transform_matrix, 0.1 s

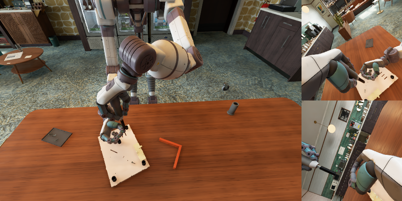R 742 -90 915, 50 84 20, 87 -49 -7, 0, tips 24 51 133, 28 65 134, 9 56 79. L 752 -78 1087, 2 9 -100, -26 96 8, 16, tips 21 -33 152, 32 -75 154, 8 -64 153. Base. Camera 1112 38 1487, -73 3 -68, 5 100 -2
right matrix: -0.044 0.867 0.496 0.742 -0.209 -0.494 0.844 -0.090 0.977 -0.067 0.203 0.915; gripper: 0.000; thumb: 0.024 0.051 0.133; index: 0.028 0.065 0.134; middle: 0.009 0.056 0.079
left matrix: -0.965 -0.262 0.022 0.752 -0.259 0.961 0.093 -0.078 -0.046 0.084 -0.995 1.087; gripper: 0.016; thumb: 0.021 -0.033 0.152; index: 0.032 -0.075 0.154; middle: 0.008 -0.064 0.153
base: 0.000 0.000 0.000

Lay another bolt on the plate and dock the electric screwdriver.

right thumb: 0.025 0.059 0.129; index: 0.029 0.059 0.130
left matrix: -0.965 -0.262 0.022 0.751 -0.259 0.961 0.093 -0.078 -0.045 0.084 -0.995 1.088; gripper: 0.001; thumb: 0.025 -0.062 0.143; index: 0.030 -0.051 0.144; middle: 0.008 -0.057 0.150
